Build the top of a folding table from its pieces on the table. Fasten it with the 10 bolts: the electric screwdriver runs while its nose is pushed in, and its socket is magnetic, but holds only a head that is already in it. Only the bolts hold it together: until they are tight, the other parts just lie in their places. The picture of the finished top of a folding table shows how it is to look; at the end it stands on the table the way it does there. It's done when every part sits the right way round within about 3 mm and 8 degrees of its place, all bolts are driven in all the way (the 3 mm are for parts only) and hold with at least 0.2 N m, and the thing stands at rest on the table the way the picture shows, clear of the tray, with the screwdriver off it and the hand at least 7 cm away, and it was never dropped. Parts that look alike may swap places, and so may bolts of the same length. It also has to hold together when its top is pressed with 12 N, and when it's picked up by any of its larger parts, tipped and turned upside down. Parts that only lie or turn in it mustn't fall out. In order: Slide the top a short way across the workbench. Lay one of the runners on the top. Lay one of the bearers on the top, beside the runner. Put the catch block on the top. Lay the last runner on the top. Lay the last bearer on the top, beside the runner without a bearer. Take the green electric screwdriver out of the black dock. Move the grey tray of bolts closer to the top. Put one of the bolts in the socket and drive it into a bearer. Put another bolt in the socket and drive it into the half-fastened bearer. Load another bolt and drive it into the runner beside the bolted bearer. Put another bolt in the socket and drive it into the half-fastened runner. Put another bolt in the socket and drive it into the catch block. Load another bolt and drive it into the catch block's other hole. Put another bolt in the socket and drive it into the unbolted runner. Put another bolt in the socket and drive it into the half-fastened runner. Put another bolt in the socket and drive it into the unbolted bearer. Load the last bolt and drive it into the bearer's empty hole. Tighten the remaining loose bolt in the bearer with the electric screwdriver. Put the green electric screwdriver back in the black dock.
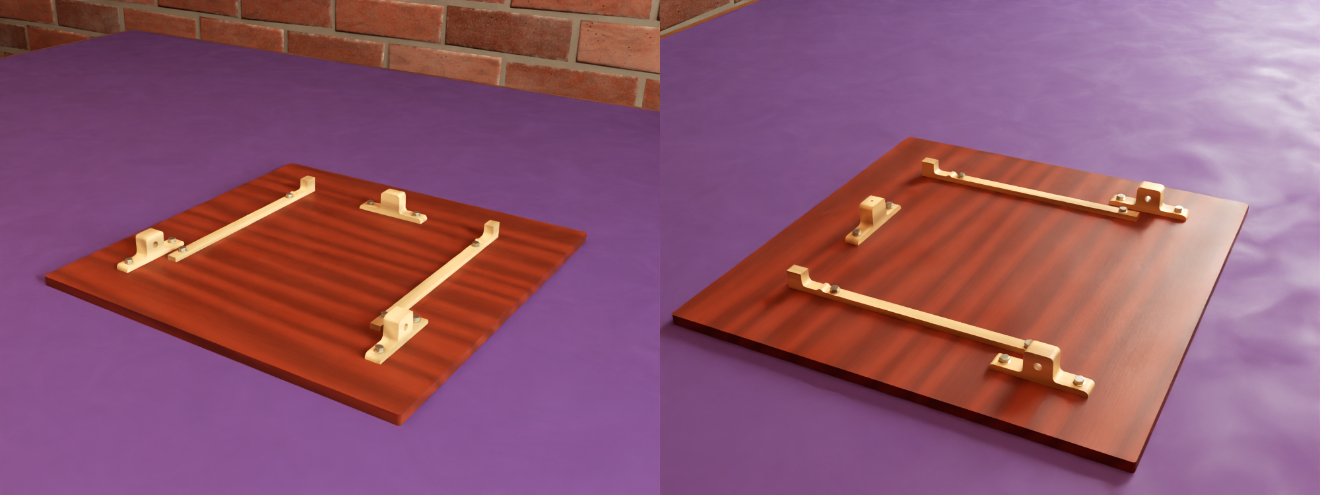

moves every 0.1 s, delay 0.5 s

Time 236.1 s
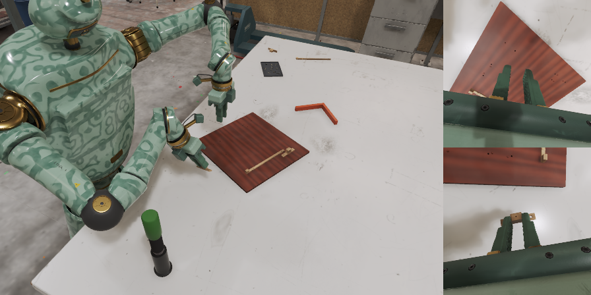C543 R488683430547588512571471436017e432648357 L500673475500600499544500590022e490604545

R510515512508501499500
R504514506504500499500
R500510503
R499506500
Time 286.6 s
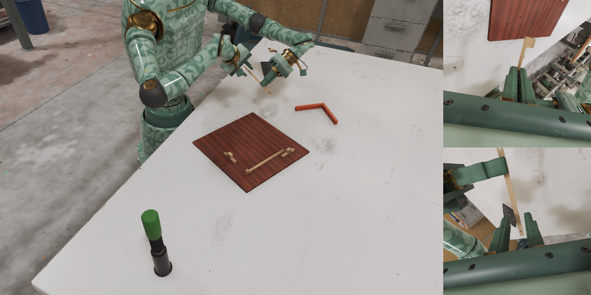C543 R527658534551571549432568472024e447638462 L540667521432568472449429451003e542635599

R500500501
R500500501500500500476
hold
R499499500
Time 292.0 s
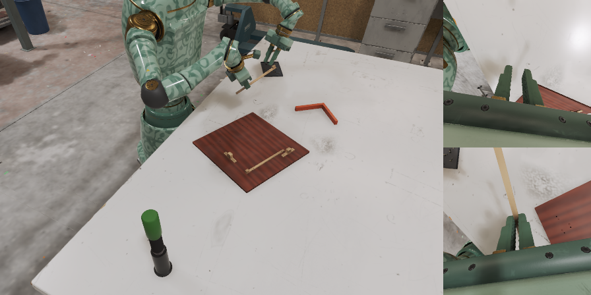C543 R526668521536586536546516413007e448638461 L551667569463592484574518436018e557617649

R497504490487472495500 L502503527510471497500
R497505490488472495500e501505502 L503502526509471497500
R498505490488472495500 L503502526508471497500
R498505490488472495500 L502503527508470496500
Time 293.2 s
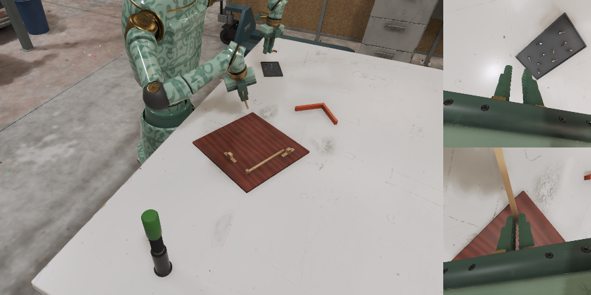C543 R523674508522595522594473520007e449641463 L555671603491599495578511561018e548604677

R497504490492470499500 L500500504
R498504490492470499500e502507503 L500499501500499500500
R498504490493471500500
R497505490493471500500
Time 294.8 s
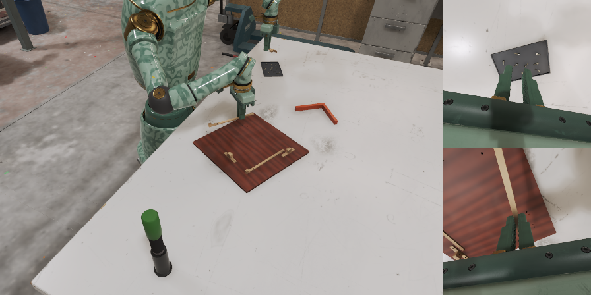C543 R519683491502600503456499590007e452647466 L556672615500600499544501590018e543603685

hold
R500501500
hold
hold
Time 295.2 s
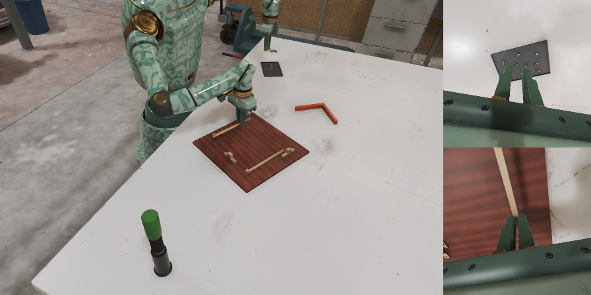C543 R518690489500600500439500579007e451653469 L556672615500600499544501590018e543604685

R499499500500499500500
hold
hold
hold
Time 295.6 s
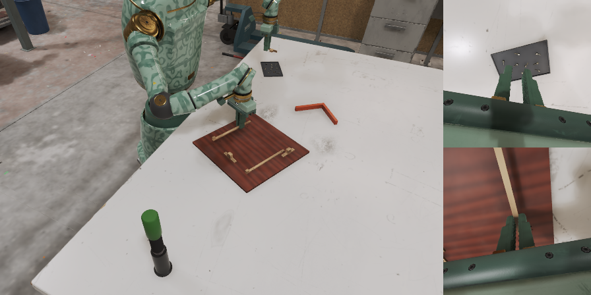C543 R518692489500600500439500579007e451655470 L556672615500600499544501590018e543603685

hold
hold
hold
hold
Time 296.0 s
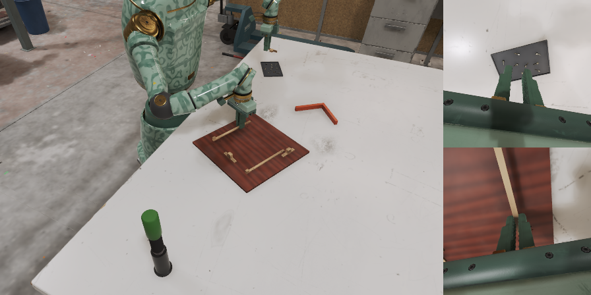C543 R518692489500600500438500578007e451655470 L556672615500600499544501590018e543603685

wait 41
R500501501
R499502501
R499505500
R499508499
R499509500
R499507500
R499505500
R500504500
R500502500
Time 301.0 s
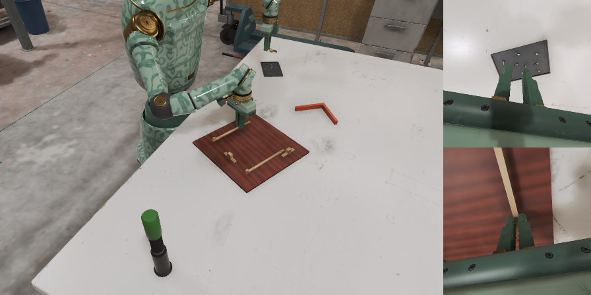C543 R518694489500600500438500578007e451656470 L556672615500600499544501590018e543603685

R500501500
R500501500
hold
hold
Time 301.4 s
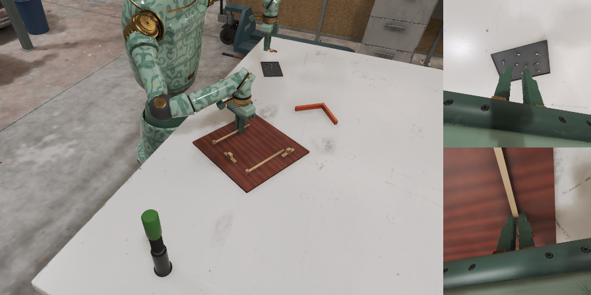C543 R518697489500600500438500578007e450658471 L556672615500600499544501590018e543603685

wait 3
R500501500500500500514
R500501500500500500511
R500500500
R500497501
R500495501
R500491500
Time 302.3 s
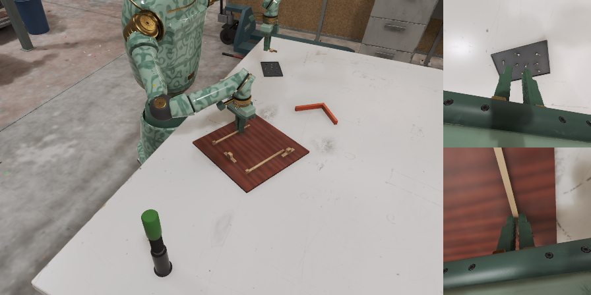C543 R518698489500600500438500578007e450658471 L555672615500600499544501590018e543603685

R500486500
R499479500
R499473500
R499472500
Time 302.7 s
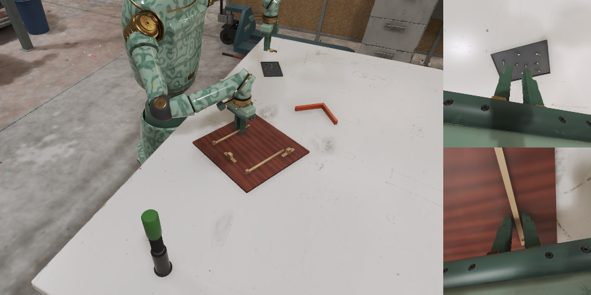C543 R518697489500600500438500578018e450658471 L556672615500600499544501590018e543603685

R499475500
R499481500
R500488501
R500494501
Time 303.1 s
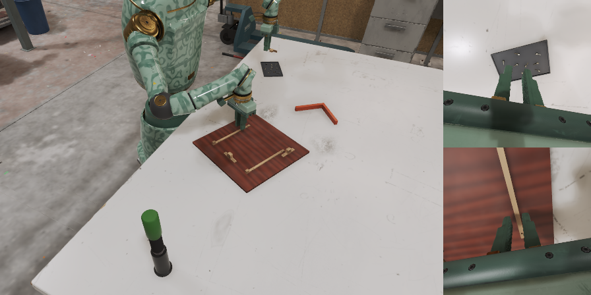C543 R518692489500600500438500578018e451654469 L556672615500600499544501590018e543603685

hold
R500499500
hold
hold
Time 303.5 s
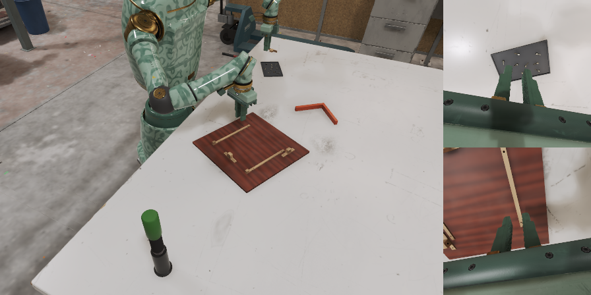C543 R518681489500600500438500578018e452646466 L556672615500600499544501590018e543603685

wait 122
L500500501500500500514
R499499500500503500500 L500500502501502500500
R498499500500507500500 L500501504502504499500
R496498500500515500500 L502502509503509497500
R495498501500523500500 L503503514505514496500
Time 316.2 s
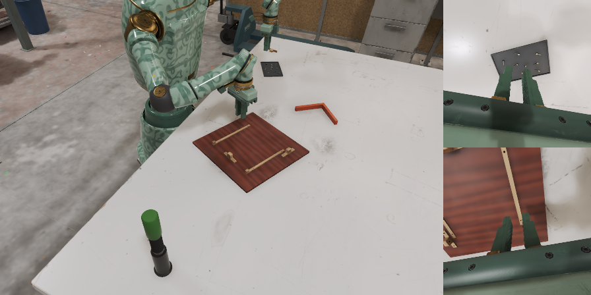C543 R518680489500600500438500578018e453645466 L556672615500600499544501590018e543603685

R493497501500533500500 L504505520508520496500
R491497501500542500500e492490494 L506507524510525495500
R490497501500547500500 L506507526511527495500
R490496502500550500500 L506506528512528495500
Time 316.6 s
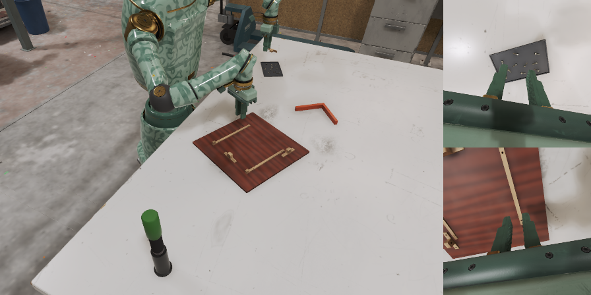C543 R518680489500600500442500581018e453645465 L556673615501600501547499588032e543604685

R490496502500550500500 L507506528514527496500
R490496501500550500500 L507507528515528497500
R490496501500550500500 L507507528515527499500
R489496501500550501500 L507505528516526499500
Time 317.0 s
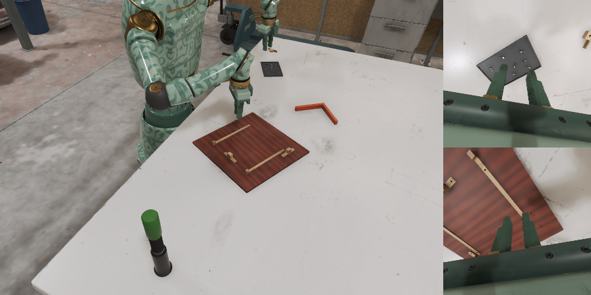C543 R515679489500600500484500599018e450641463 L558675623508599510569487571032e542606688

R489496502500551501500 L507505528517526500500
R490496502500551500500 L506506528518526501500
R490496502500551500500 L507506528519525502500
R490496502500550500500 L507505527519524502500
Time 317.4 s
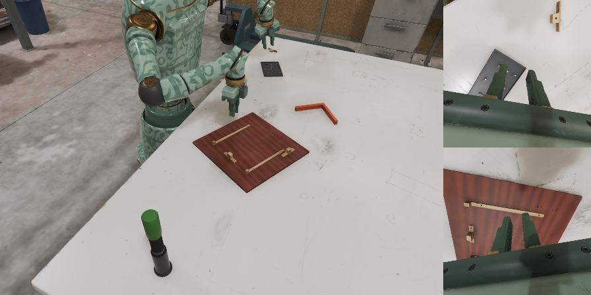C543 R511678490500600500555500583018e446635460 L561678635520595523590473533032e539609692

R490496501500550501500 L507505527519524503500
R490496501500550501500 L506506526520523504500e490513510
R490496502500550500500 L505509524519519504500
R490496501500550500500 L504512520516516504500
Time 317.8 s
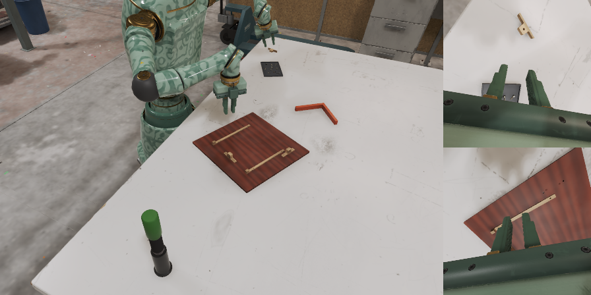C543 R507676490500600499597500523018e442629458 L564680647531588535595471489032e535613697

R490496501500550500500 L504514514511512503500
R490496502500551500500 L502515509507507502500
R491496502500550500500 L501513505504503501500
R491496501501548500500 L500510502
